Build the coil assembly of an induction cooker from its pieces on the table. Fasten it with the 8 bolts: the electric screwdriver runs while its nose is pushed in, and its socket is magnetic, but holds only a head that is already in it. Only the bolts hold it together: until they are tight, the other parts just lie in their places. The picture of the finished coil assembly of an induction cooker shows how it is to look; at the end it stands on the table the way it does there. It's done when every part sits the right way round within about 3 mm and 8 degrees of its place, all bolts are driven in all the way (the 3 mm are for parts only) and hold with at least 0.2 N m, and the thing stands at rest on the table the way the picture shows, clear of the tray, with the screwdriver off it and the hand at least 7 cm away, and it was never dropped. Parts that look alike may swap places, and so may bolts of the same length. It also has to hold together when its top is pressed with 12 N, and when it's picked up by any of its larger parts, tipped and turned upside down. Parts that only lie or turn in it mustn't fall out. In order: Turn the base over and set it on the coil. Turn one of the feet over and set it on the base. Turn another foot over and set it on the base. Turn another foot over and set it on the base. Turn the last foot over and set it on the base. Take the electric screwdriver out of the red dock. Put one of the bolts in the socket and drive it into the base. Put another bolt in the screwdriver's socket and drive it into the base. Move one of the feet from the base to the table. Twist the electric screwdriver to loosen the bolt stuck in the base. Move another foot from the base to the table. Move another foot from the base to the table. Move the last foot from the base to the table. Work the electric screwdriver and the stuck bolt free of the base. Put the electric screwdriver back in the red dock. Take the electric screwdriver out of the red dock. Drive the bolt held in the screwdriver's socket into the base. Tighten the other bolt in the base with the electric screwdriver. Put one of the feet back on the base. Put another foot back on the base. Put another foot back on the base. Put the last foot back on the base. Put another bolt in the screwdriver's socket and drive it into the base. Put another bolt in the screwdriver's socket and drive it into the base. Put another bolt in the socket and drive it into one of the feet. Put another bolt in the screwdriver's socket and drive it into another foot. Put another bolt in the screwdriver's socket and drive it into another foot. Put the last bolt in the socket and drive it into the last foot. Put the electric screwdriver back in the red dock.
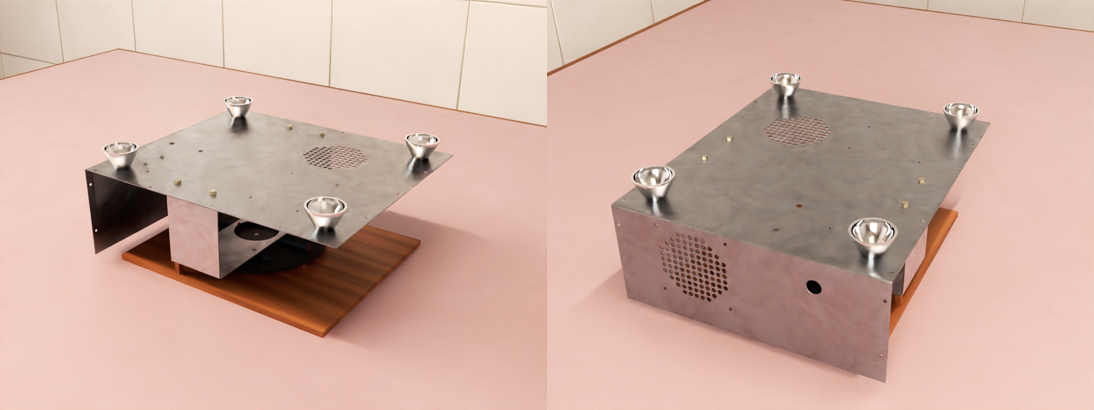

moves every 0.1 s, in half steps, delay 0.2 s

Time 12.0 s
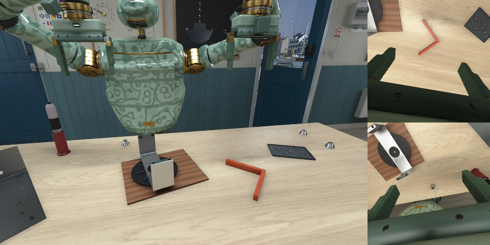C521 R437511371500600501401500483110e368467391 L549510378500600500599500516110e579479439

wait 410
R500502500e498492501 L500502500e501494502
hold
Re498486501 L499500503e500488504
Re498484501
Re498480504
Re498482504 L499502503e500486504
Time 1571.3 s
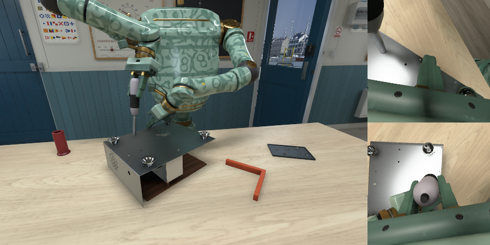C521 R459531394476588460414500550031e406457403 L465564407434569529541501591000e564516426

hold
hold
hold
hold
hold
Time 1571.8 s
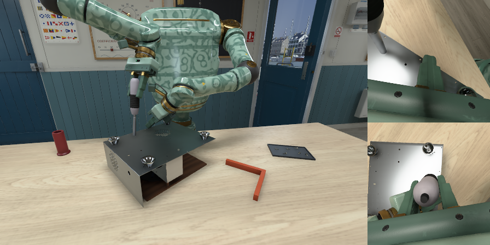C521 R459531393476589460414499551031e406457403 L465564407434569529541501591000e564516426

hold
hold
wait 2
R505512504501498497500
R505510504
R503510505501498497500
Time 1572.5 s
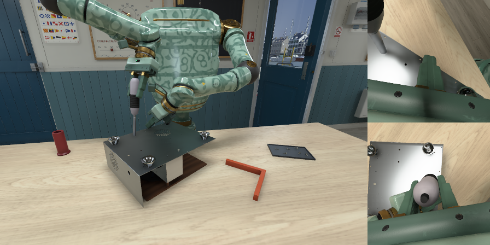C521 R459531394476589460414500550031e406457403 L465564407434569529541501591000e564516426

hold
R505510504501498497500
R503510505
R504510507500498496500
R503510505
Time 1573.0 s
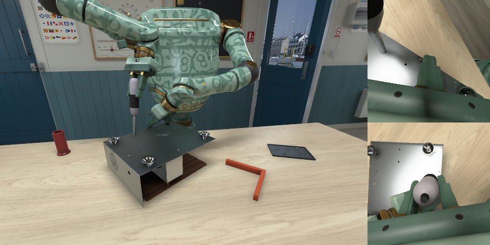C521 R458531394477589460413501550031e405457403 L465564407434569529541501591000e564516426

R503512505500498496500
R505510504
R505510504
hold
hold
hold
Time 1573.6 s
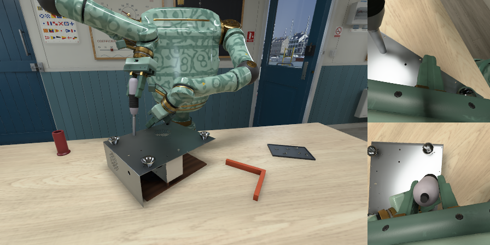C521 R458531394478589459413502550031e404457404 L465564407434569529541501591000e564516426

hold
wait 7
R504510502
R502510503501498497500
hold
R502510503501498497500
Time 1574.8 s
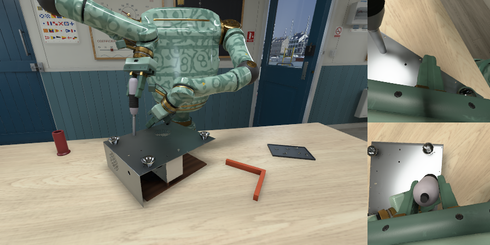C521 R458531394479589459413503550031e403457404 L465564407434569529541501591000e564516426

hold
R502510503500500496500
hold
R502510503
R503510505500498496500
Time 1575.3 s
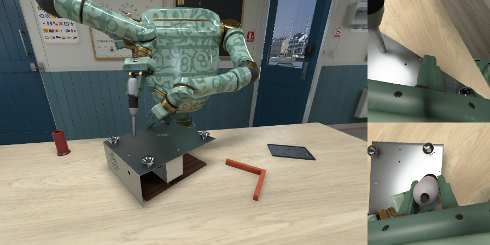C521 R457531394480589459413504550031e402458405 L465564407434569529541501591000e564516426

hold
hold
hold
hold
hold
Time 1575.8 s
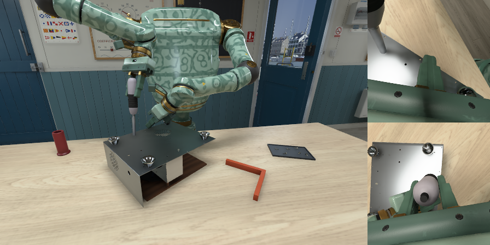C521 R457531394481589458413505550031e401458405 L465564407434569529541501591000e564516426

hold
hold
hold
hold
hold
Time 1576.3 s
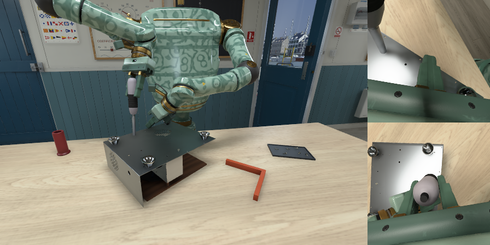C521 R457531394481589458413505550031e401458405 L465564407434569529541501591000e564516426

hold
hold
R503510505501498495500
hold
R502510503
hold
